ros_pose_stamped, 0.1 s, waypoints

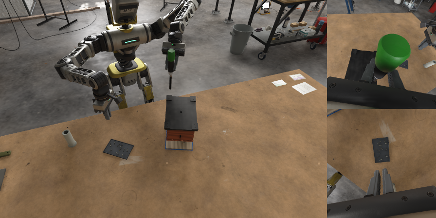R 548 -303 272, 0 -1 -100, 77 -64 1, 7. L 527 47 419, 60 -51 -61, -64 -77 0, 29. Base. Camera 1238 -380 960, -62 34 -71, 48 88 0
right_pose: {position: {x: 0.5484, y: -0.3035, z: 0.2722}, orientation: {x: 0.904, y: 0.427, z: 0.000, w: 0.004}}
right_gripper: {position: 0.0075}
left_pose: {position: {x: 0.5270, y: 0.0475, z: 0.4193}, orientation: {x: 0.844, y: -0.308, z: 0.413, w: 0.150}}
left_gripper: {position: 0.0292}
base: {forward: 0.0000, left: 0.0000, turn_left: 0.000}

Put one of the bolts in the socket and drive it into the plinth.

right_pose: {position: {x: 0.5465, y: -0.3037, z: 0.2622}, orientation: {x: 0.888, y: 0.460, z: 0.000, w: 0.004}}
right_gripper: {position: 0.0087}
left_pose: {position: {x: 0.5265, y: 0.0381, z: 0.4168}, orientation: {x: 0.853, y: -0.284, z: 0.415, w: 0.138}}
left_gripper: {position: 0.0002}
base: {forward: 0.0000, left: 0.0000, turn_left: 0.001}
